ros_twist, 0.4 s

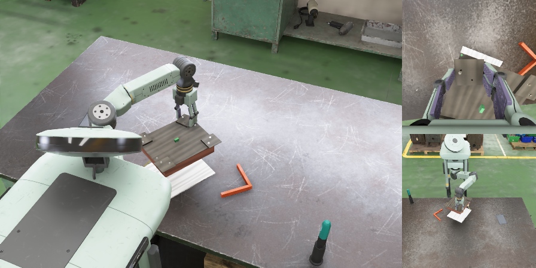R 795 56 206, -2 0 -100, -19 -98 1, 58. Base. Camera -470 -560 1448, 67 29 -69, 39 -92 -1

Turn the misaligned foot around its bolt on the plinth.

twist: {linear: {x: 0.000, y: 0.000, z: 0.000}, angular: {x: 0.00, y: 0.00, z: 0.00}}
gripper: {position: 0.045}
cmd_vel: {linear: {x: 0.000, y: 0.000}, angular: {z: 0.000}}
